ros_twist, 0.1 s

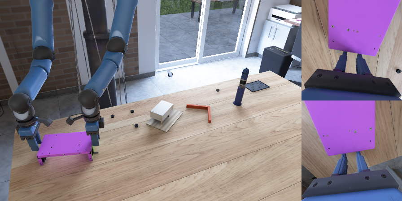R 579 -256 820, 0 0 -100, 100 -1 0, 30. L 583 -2 820, 0 0 -100, -100 1 0, 30. Base. Camera 1356 136 1547, -82 11 -56, 13 99 0

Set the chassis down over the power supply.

right_twist: {linear: {x: 0.004, y: 0.011, z: -0.003}, angular: {x: 0.00, y: 0.00, z: 0.00}}
right_gripper: {position: 0.030}
left_twist: {linear: {x: 0.001, y: -0.005, z: -0.003}, angular: {x: 0.00, y: 0.00, z: 0.00}}
left_gripper: {position: 0.030}
cmd_vel: {linear: {x: 0.000, y: 0.000}, angular: {z: 0.00}}
